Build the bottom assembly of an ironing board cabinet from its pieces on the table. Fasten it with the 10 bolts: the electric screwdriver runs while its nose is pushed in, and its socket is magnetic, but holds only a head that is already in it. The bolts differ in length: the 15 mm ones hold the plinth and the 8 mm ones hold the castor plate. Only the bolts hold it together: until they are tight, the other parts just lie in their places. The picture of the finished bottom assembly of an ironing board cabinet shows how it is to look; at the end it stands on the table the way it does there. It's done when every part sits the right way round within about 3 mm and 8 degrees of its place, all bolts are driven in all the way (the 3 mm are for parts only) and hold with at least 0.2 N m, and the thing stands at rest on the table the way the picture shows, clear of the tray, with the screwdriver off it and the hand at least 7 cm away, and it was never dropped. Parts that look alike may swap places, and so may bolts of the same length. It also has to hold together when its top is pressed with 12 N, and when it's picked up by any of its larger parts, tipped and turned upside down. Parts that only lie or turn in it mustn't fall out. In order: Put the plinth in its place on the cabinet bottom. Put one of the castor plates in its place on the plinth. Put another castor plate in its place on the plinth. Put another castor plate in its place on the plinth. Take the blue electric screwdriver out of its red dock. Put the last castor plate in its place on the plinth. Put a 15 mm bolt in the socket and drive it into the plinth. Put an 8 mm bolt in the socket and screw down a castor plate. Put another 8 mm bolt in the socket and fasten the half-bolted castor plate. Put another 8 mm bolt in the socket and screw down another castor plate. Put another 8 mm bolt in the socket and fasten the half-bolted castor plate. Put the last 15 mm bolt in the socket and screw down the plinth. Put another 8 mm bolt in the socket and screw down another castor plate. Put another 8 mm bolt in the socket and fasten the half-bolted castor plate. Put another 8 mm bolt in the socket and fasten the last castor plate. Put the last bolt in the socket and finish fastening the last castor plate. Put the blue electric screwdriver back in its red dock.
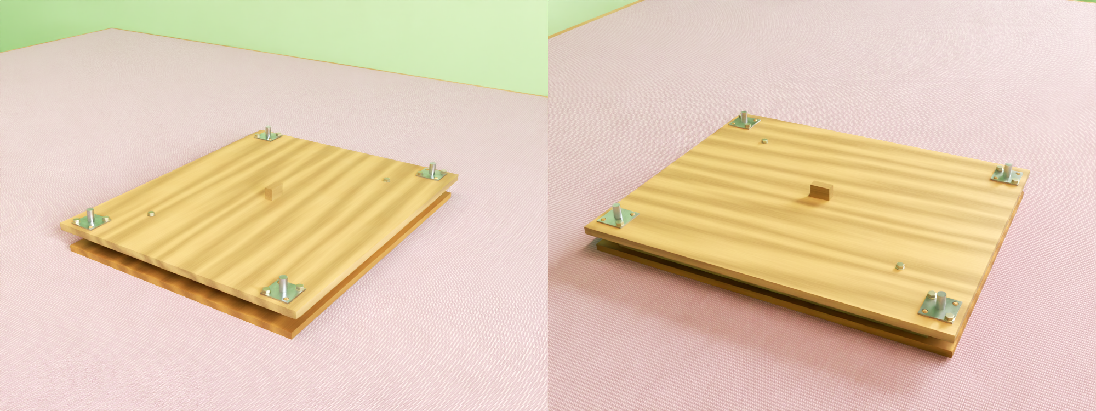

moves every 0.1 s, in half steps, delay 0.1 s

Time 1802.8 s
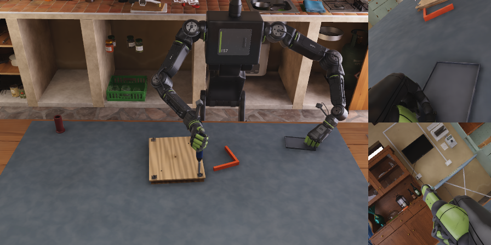C534 R534734555574511434437477426000t565595580i522540564m505541570r489539571l471544570e477727670 L665796633485598515581504559000t518461606i519448608m507457570r490459562l479461557e695709699

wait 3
L498494501
L498488501
L498486501
hold
Li500501500
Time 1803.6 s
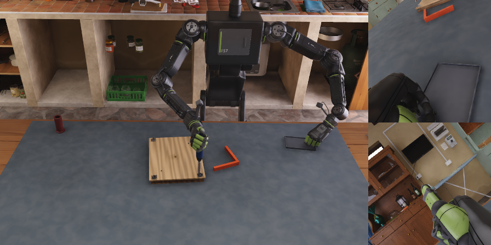C534 R534734555574511434437477426000t565595580i522540564m505541570r489539571l471544570e477727670 L665795632485598515581504559000t518461606i519448608m507457570r490459562l479461557e695708699

hold
hold
Lt500498499
hold
hold
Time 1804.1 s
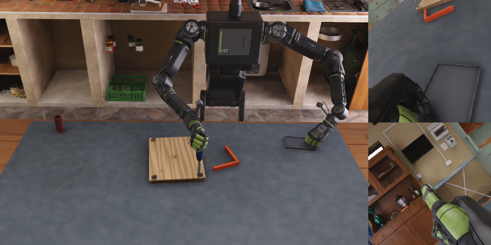C534 R534734555574511434437477426000t565595580i522540564m505541570r489539571l471544570e477727670 L665795632485598515581504559000t518461606i519448608m507457570r490459562l479461557e695708699

hold
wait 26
R498494504 L497496502500498500500
R500488504500498500500 L494492501
R505482511501496497500 L487488498500494500500
R511474522499492494500e488492503 L479486492500488500500
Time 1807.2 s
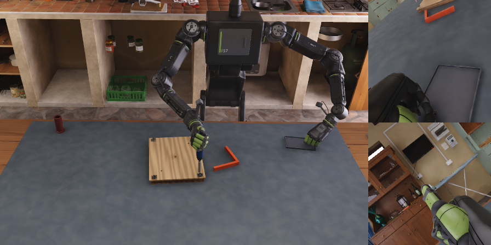C534 R535733556575510435438478425000t565595580i522540564m505541570r489539571l471544570e476726670 L663794632484598515579504561000t518461606i519448608m507457570r490459562l479461557e695707700

R521466534498488489500 L468484489500482500500
R530462545498484485500 L459484487501476502500
R537460553497480483500 L453484484502472503500
R542460557496478482500 L449484482503470505500
R544458560495476480500e498520520 L449484482505470509500
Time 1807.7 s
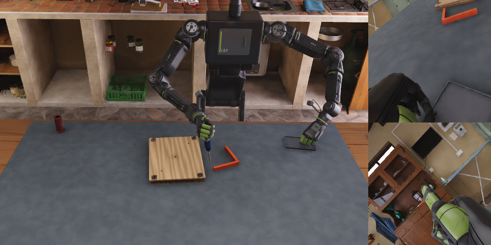C534 R544723568585496447447483417000t565595580i522540564m505541570r489539571l471544570e473727674 L652790628479597513564504577000t518461606i519448608m507457570r490459562l479461557e696705700

R544462560495474477500e504524521 L449486482507470512500
R542464557495476477500e509524518 L453488484509472515500
R542464554495476477500e510518513 L458490486510474517500
R542466554494474478500 L464492487510478520500
R542468554494474478500 L469492491507482519500
